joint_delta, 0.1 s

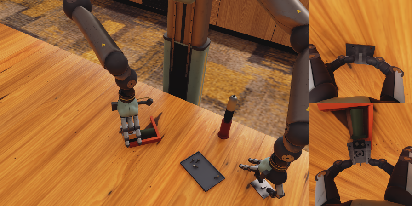R joints 63 -1 -97 68 -73 -25 108, 468 60 845, 5 -1 -100, 66 75 2, 36, tips 0 -28 129, 23 100 132, 0 26 130, -23 102 129. L joints 29 63 -59 56 -57 -4 -45, 386 595 773, -3 -4 -100, 49 87 -5, 24, tips 0 22 129, 23 -102 129, 0 -20 131, -23 -99 132. Torso joints 883. Base. Camera 1043 554 1679, -61 -39 -69, -54 84 0

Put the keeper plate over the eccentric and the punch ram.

R500500500500500500500501t500500500i500503497m500500500r500500500 L500491497488506501495499t500500500i500500500m500500500r500497497 B500500500
